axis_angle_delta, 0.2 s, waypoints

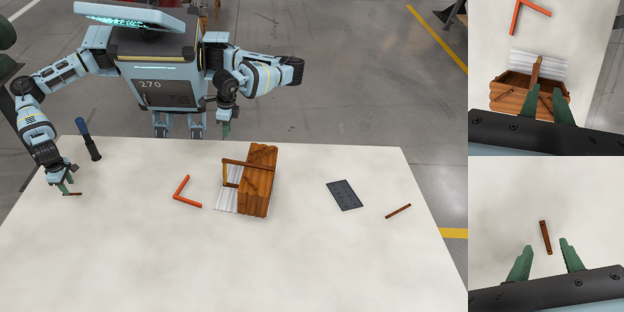R 513 -347 815, 0 0 -100, 100 8 0, 47. L 399 311 1053, 0 0 -100, -98 17 0, 24. Base. Camera 1283 387 1823, -70 -4 -71, -5 100 0

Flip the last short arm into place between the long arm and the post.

right position: -0.1 1.5 -1.8; rotation: -0.73 -0.57 -0.39 0.1; gripper: 4.3
left position: 0.0 0.0 0.0
base: 0.0 0.0 0.0
